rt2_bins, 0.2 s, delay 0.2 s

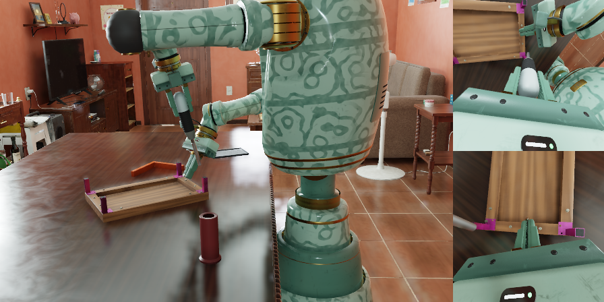R 396 23 50, 23 53 -81, 91 -42 -1, 2. L 366 95 265, -16 -20 -97, -77 -58 25, 32. Base. Camera -227 1250 483, 36 -90 -26, -93 -37 -3

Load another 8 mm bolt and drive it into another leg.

0 128 119 139 128 128 128 254 147 127 130 115 149 162 203 128 128 128
